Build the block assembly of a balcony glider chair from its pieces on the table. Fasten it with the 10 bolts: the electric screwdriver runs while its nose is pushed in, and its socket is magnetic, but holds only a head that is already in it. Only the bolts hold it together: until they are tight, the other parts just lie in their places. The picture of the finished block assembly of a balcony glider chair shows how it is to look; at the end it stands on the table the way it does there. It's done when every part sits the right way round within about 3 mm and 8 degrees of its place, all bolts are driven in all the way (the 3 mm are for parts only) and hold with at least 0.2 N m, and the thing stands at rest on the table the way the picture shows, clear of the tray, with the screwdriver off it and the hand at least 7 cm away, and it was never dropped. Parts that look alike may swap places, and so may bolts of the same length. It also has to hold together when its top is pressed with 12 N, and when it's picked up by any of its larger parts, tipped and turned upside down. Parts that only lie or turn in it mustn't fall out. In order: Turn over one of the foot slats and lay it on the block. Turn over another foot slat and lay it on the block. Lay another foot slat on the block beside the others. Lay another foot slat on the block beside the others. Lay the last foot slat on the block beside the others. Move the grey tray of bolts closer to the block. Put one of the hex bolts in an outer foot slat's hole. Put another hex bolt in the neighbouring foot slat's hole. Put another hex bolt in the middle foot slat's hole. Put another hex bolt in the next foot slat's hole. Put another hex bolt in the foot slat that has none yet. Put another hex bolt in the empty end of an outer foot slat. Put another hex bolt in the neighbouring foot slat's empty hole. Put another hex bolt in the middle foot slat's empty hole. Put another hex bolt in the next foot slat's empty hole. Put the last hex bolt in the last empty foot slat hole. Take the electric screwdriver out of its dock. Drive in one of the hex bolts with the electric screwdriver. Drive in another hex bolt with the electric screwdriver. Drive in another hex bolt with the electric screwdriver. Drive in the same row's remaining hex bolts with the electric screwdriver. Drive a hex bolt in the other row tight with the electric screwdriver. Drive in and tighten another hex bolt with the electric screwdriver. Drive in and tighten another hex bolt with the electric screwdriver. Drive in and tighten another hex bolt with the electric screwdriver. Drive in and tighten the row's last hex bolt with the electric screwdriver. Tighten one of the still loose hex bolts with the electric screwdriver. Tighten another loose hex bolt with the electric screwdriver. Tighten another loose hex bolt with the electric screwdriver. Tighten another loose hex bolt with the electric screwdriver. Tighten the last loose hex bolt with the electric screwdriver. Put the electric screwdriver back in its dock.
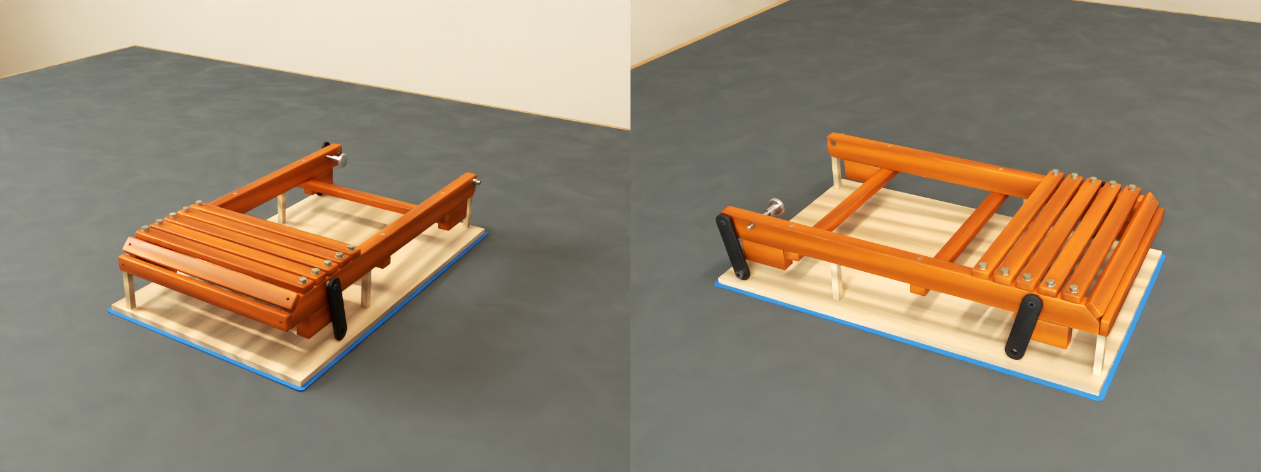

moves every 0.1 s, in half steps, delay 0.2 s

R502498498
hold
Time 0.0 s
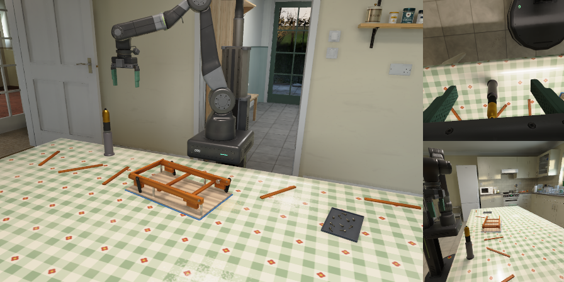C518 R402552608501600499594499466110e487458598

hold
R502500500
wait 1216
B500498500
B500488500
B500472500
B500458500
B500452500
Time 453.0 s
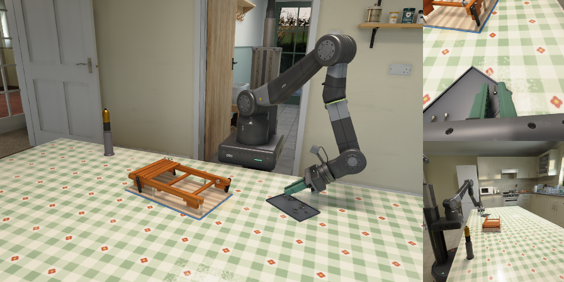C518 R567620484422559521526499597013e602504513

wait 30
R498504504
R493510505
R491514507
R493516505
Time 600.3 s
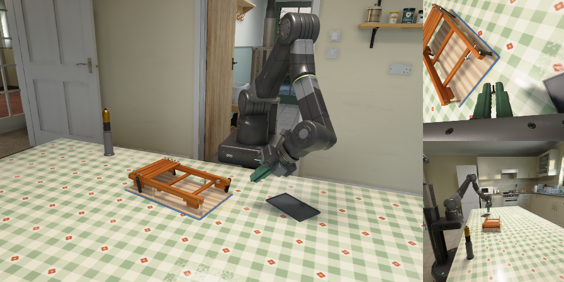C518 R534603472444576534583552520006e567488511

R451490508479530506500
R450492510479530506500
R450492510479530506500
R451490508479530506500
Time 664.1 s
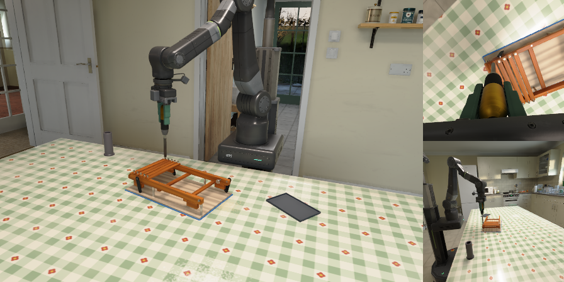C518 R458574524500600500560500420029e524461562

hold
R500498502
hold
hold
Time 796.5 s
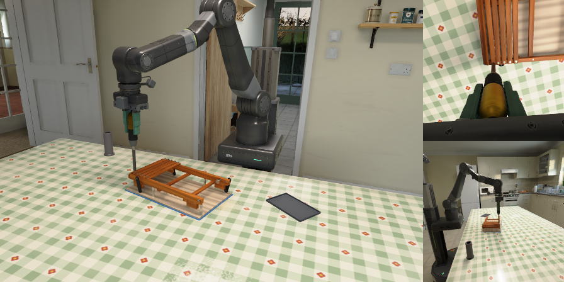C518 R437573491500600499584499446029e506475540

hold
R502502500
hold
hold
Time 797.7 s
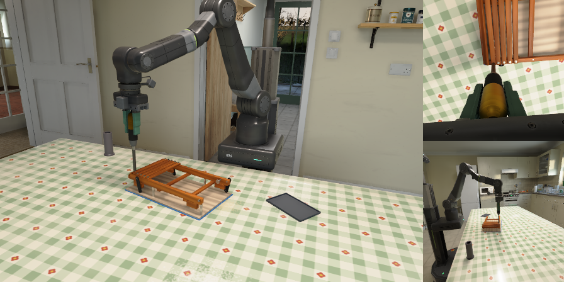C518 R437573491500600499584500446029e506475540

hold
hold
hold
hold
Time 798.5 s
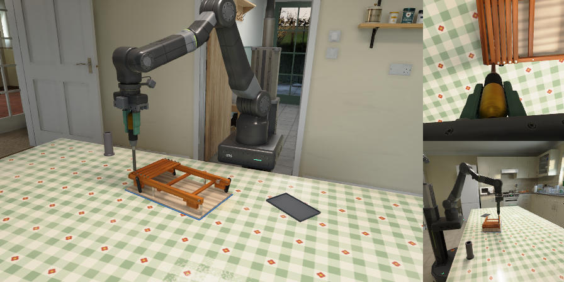C518 R437573491500600499584499446029e506475540

hold
hold
hold
hold
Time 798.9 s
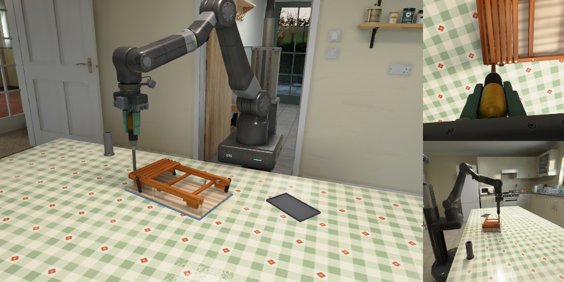C518 R437573491500600499584499446029e506475540

hold
hold
hold
hold
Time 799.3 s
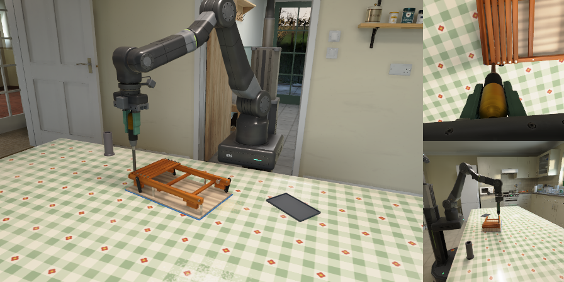C518 R437573491500600499584499446029e506475540

hold
hold
hold
hold
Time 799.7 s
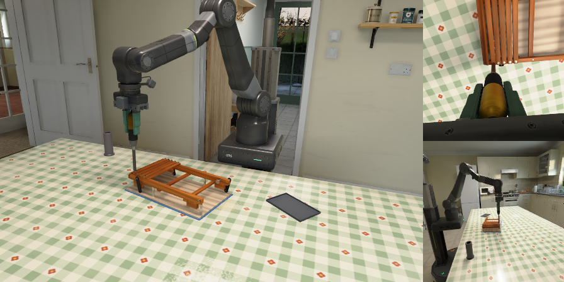C518 R437573491500600499584499446029e506475540

hold
hold
hold
hold
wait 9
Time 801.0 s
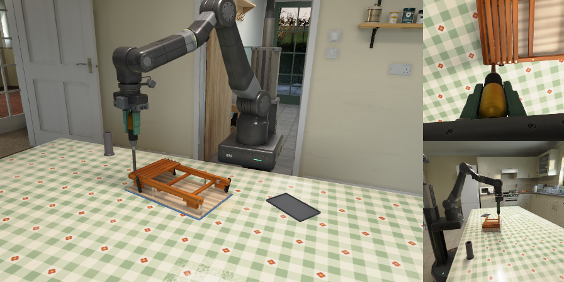C518 R437573491500600499584499446029e506475540

hold
hold
hold
hold
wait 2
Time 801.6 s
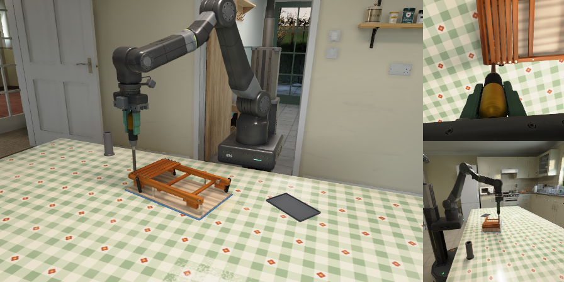C518 R437573491500600499584499446029e506475540

hold
hold
hold
hold
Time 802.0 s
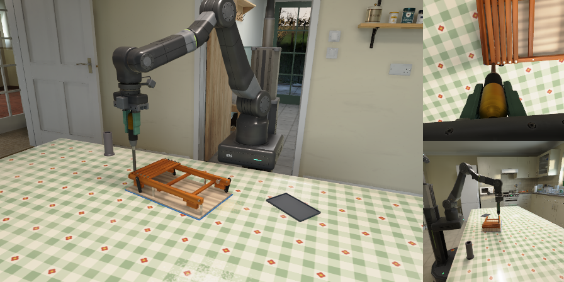C518 R437573491500600499584499446029e506475540

hold
hold
hold
hold
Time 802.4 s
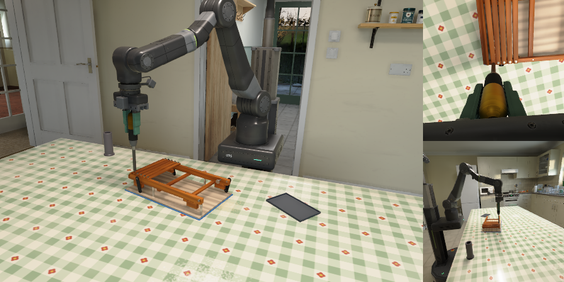C518 R437573491500600499584499446029e506475540

hold
hold
hold
hold
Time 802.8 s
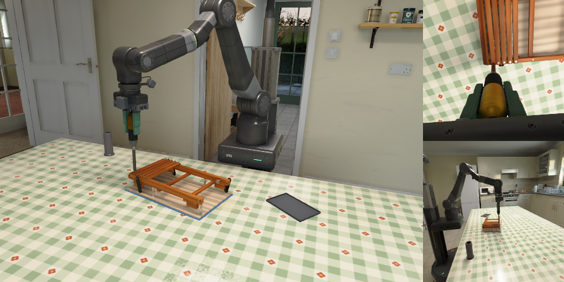C518 R437573491500600499584499446029e506475540

R502498500
hold
R504496500
hold
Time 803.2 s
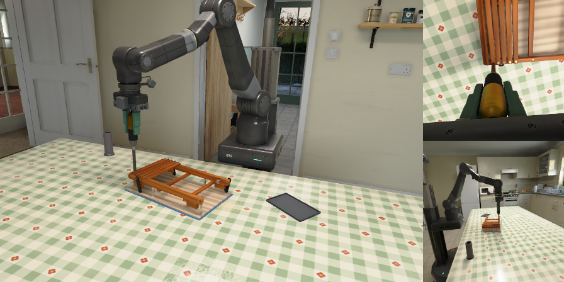C518 R437573491500600500584499446029e506475540

hold
hold
hold
hold
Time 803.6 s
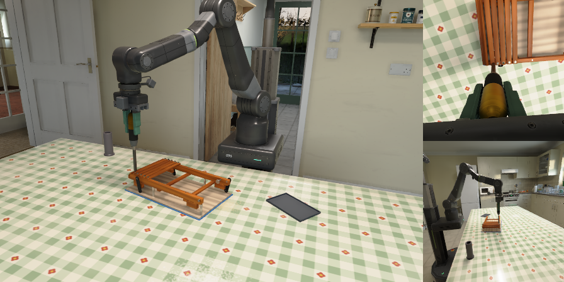C518 R437573491501600500584499446029e506476540

hold
hold
hold
hold
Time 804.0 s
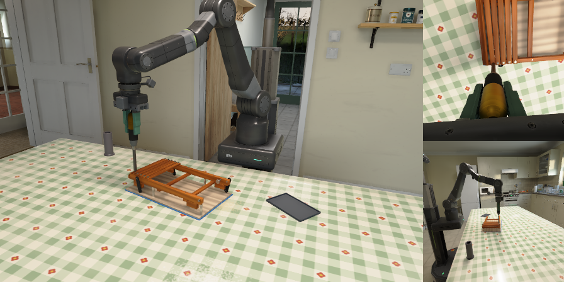C518 R437573491501600500584499446029e506476540

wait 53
R502492500
R500488498
R494488495
R491492493
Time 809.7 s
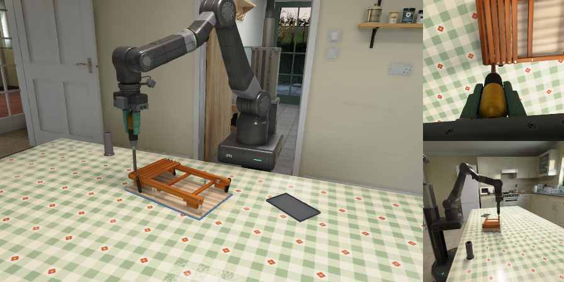C518 R437573491501600500584499446029e506475540

R491496495
hold
hold
hold
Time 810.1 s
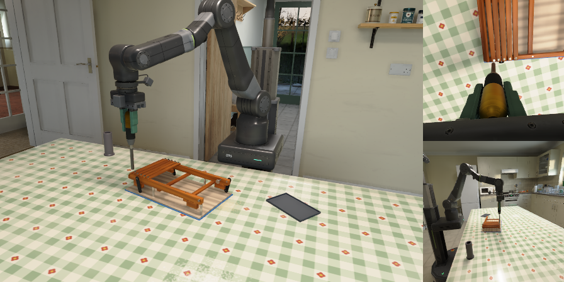C518 R435572490501600500584499446029e505477539

hold
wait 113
R504498502500496500500
R508498503500492500500
R511498505500488502500
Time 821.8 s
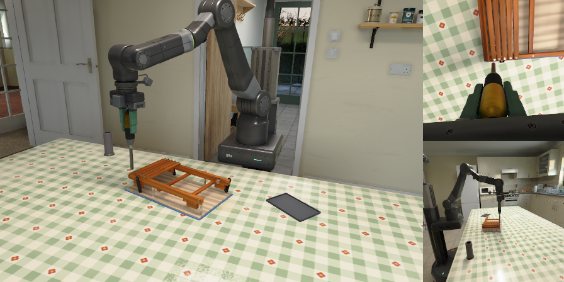C518 R435572490501600500585499447029e505477539

R513498510500484502500
R511500509500484500500
R507502505500490500500
R506502503500496500500
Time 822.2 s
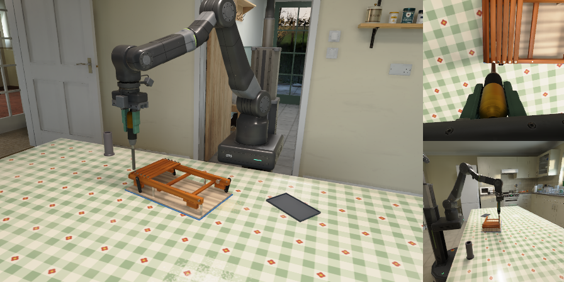C518 R437572491500600500590499456029e506475540

hold
hold
hold
R502498500
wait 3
R504500500
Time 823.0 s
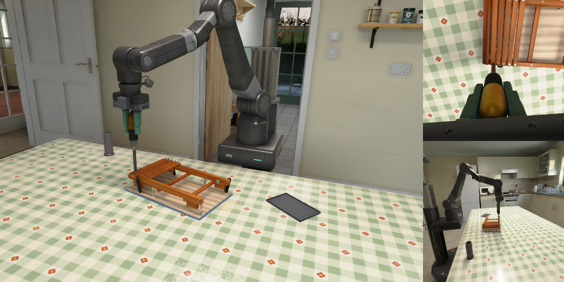C518 R438573491501600500590499457029e506475540

R504504498
hold
R502498502
hold
R498498504
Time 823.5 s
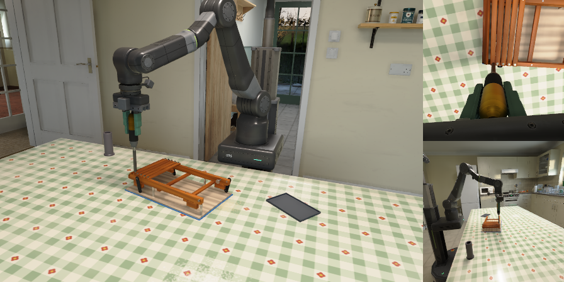C518 R438574491500600500590500457029e506476540

R498498504
R498500504
R498502502
hold
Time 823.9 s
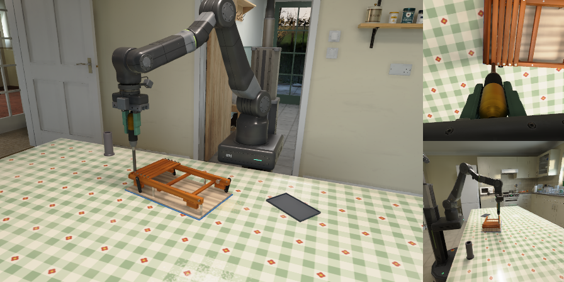C518 R437574491501600499590499457029e506476540

hold
hold
hold
hold
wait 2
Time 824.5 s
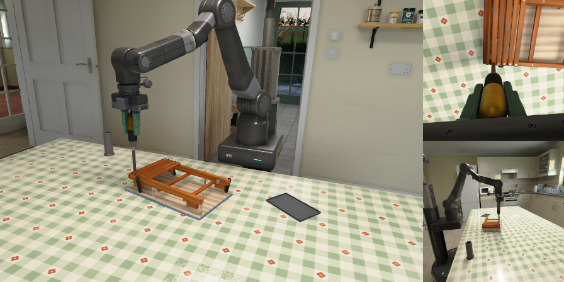C518 R437574491501600500590498457029e505476540

hold
R504496500
R502490500
R502484500
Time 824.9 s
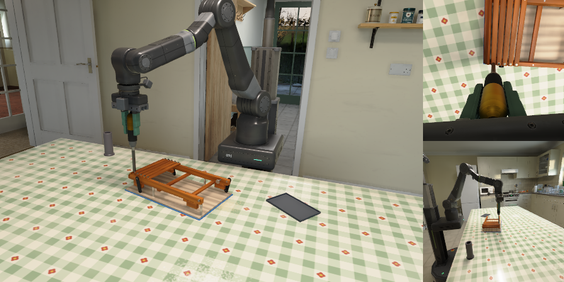C518 R437574491501600500590499457029e506476540

R498482498
R497488494
R495494489
hold
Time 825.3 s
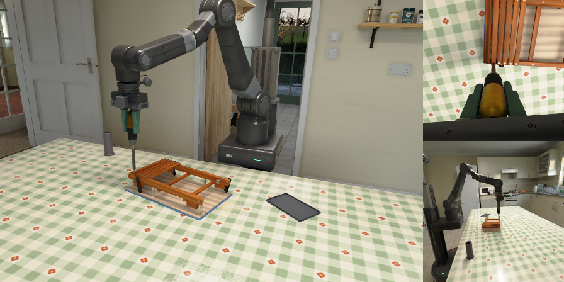C518 R436572491501600500590499457029e506476540

hold
hold
hold
hold
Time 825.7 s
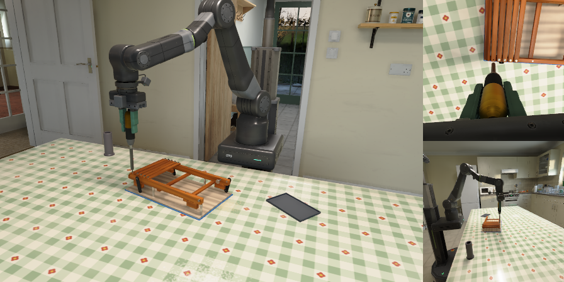C518 R436572489501600500590499457029e505476539

hold
hold
hold
hold
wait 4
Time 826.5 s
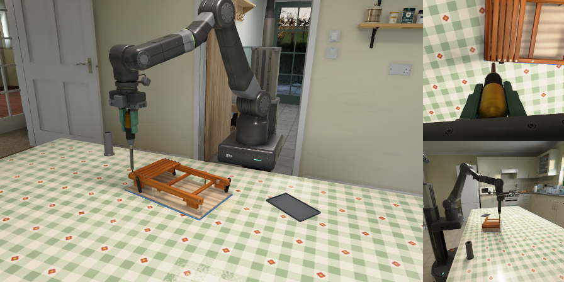C518 R436572489501600500590499457029e505476539

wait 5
R504498504
R507498509
R509496511
R507496511
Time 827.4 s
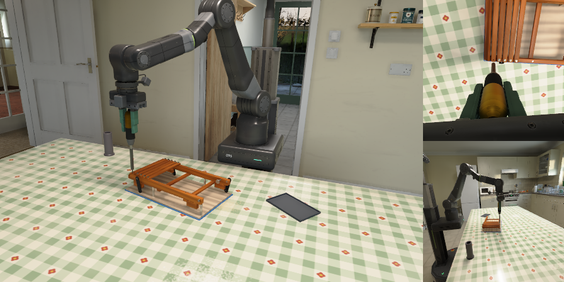C518 R436572490501600500590499457029e506476540

R505496507
hold
hold
hold
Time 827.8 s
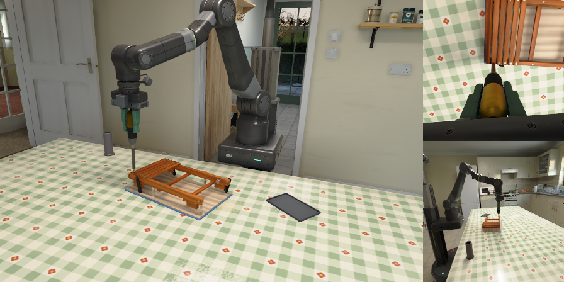C518 R437572491501600500590499457029e506475541

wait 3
R504502502
R504506502
hold
hold
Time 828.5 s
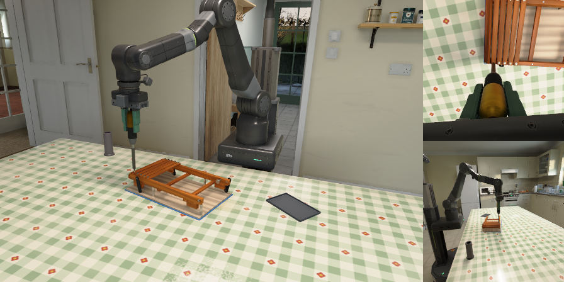C518 R437573491501600500590499457029e506475540

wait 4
R502498502
R502500502
hold
R502500500
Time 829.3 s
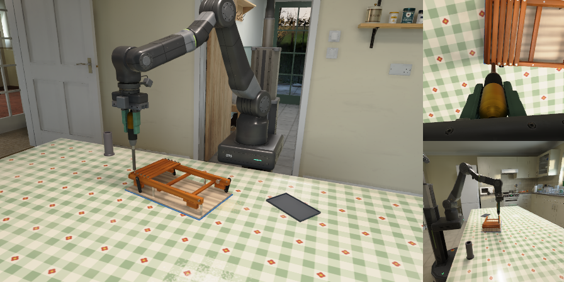C518 R437573491501600500590499457029e506475540

R502500500
hold
hold
hold
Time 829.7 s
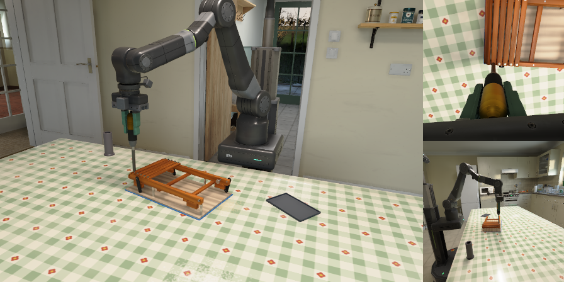C518 R437574491501600500590499457029e506476540

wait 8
R502500500
R502502500
hold
hold
hold
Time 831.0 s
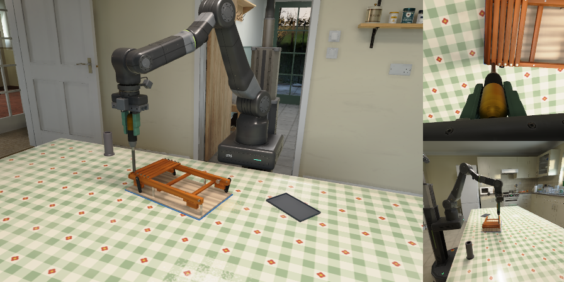C518 R437574491501600500590499457029e505476540

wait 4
R504502500
R502504500
R502508500
R502508500
R502506500
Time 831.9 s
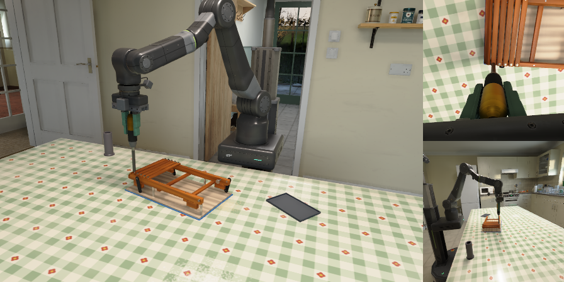C518 R437575491501600500590500457029e505476540

hold
hold
hold
hold
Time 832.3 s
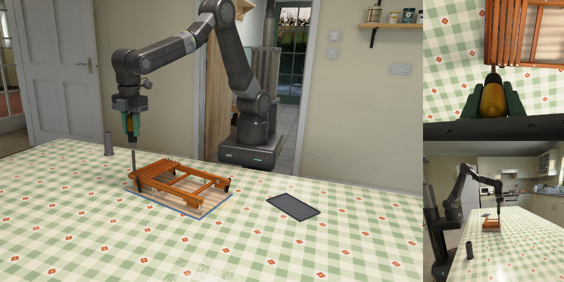C518 R437575491501600500590500457029e505476539

hold
hold
hold
hold
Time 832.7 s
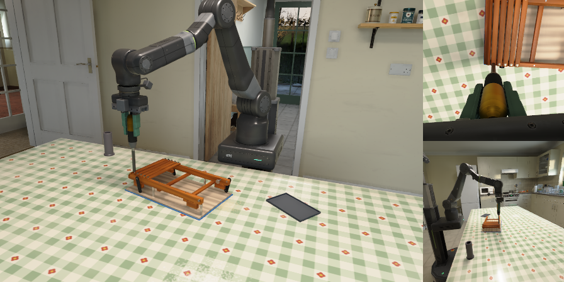C518 R437575491501600500590500457029e505476539

hold
hold
hold
hold
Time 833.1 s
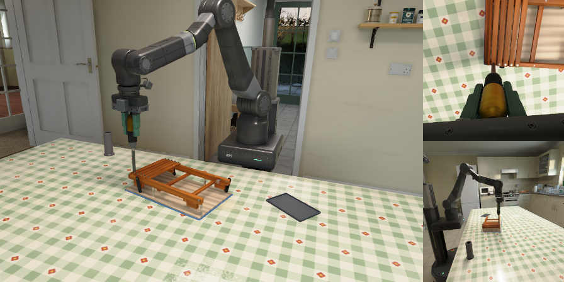C518 R437575491501600500590500457029e505476539

hold
hold
hold
R502506500
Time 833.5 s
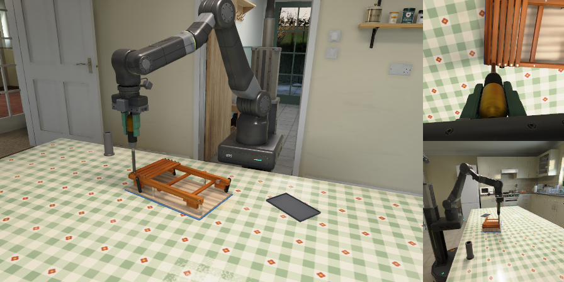C518 R437575491501600500590500457029e505476539

R502510500
R502510500
hold
hold
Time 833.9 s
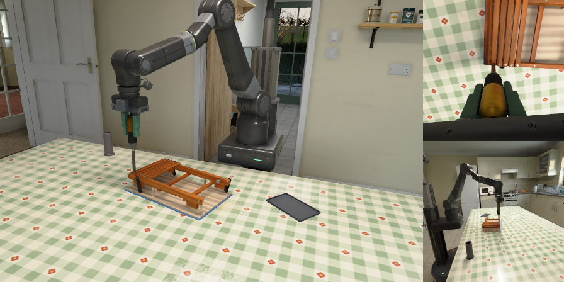C518 R437576491501600500590500457029e505477539

hold
hold
hold
hold
